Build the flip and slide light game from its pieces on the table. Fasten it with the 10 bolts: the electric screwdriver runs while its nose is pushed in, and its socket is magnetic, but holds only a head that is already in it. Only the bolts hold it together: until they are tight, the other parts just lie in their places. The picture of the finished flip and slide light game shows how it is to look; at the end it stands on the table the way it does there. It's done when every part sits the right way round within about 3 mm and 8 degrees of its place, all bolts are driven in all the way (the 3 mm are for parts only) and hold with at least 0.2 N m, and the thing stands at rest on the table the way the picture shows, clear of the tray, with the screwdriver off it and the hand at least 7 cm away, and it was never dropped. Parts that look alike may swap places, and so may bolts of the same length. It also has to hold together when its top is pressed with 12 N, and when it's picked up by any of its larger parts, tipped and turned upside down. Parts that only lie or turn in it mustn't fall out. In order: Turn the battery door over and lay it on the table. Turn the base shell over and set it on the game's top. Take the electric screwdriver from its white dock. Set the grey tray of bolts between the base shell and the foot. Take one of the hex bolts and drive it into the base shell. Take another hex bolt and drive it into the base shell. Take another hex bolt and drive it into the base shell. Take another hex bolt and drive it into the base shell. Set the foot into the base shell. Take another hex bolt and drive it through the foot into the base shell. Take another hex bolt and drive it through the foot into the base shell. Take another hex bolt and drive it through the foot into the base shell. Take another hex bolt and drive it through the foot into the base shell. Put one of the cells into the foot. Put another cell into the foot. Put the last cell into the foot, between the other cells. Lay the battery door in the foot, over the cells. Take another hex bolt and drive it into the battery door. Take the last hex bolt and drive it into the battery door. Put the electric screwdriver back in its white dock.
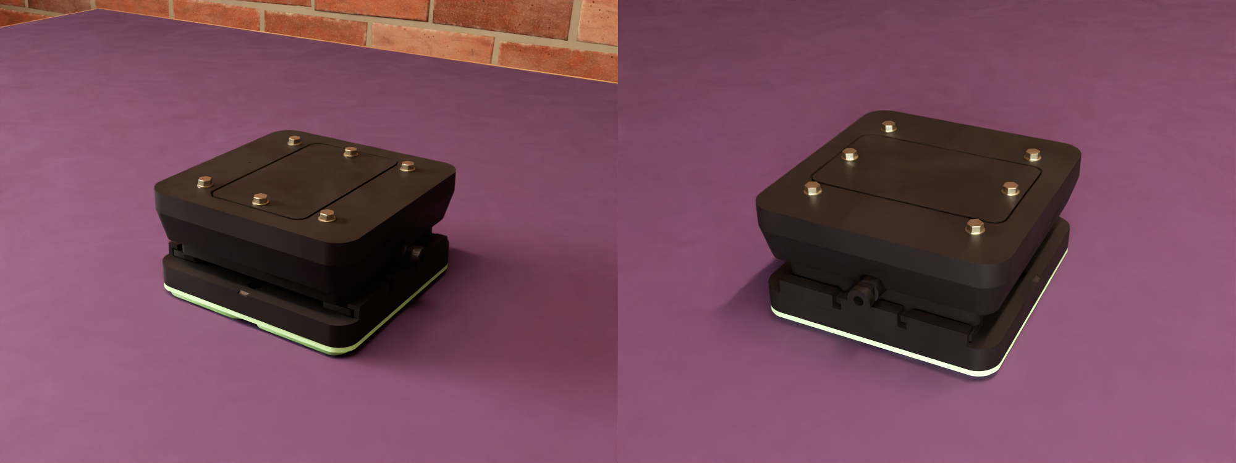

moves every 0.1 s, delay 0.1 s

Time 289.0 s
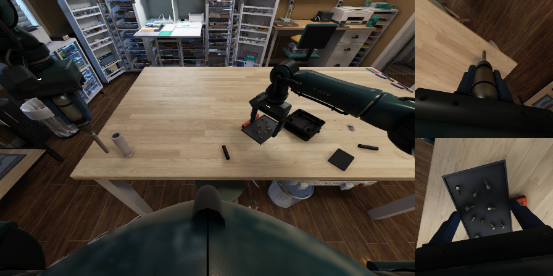C548 R557603356499600501438499579096e604548298 L422562321500600501406500466033e373521265 E500548

B500460500
B500459500
B500459500
B499460500
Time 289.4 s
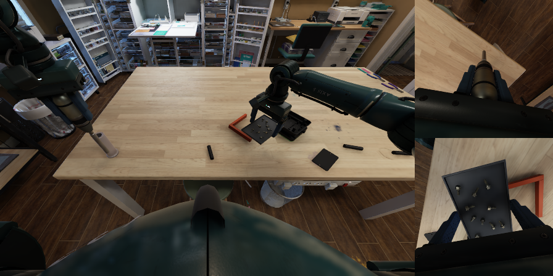C548 R556603356499600501438499579096e604548298 L422562321500600501406500466033e373521265 E500548

B499459500
B500458500
B501457500
B500458500
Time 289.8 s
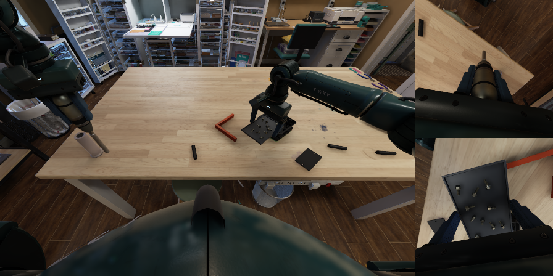C548 R556603356499600501438499579096e604548298 L422562321500600501406500466033e373521265 E500548

B500458500
B500459500
B500459500
B500460500
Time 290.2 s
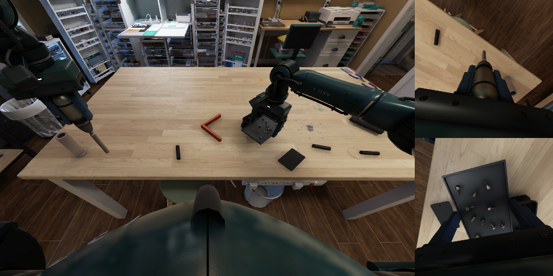C548 R556603356499600501438499579096e604548298 L422562321500600501406500466033e373521265 E500548

B500461500
B500462500
B500464500
B500465500
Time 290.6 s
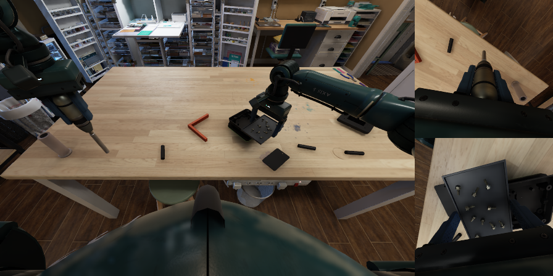C548 R556603356499600501438499579096e604548298 L422562321500600501406500466033e373521265 E500548

B500467500
B500469500
B500471500
B500473500
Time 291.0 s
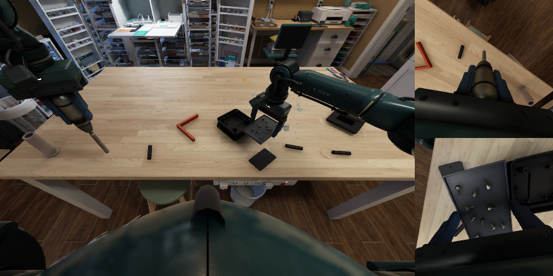C548 R556603356499600501438499579096e605548298 L422562321500600501406500466033e373521265 E500548

B500475500
B500477500
B500479500
B500482500
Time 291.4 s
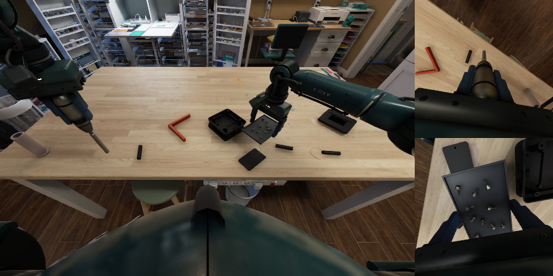C548 R556603356499600501438499579096e605548298 L422562321500600501406500466033e374521265 E500548

B500484500
B500487500
B500490500
B500492500
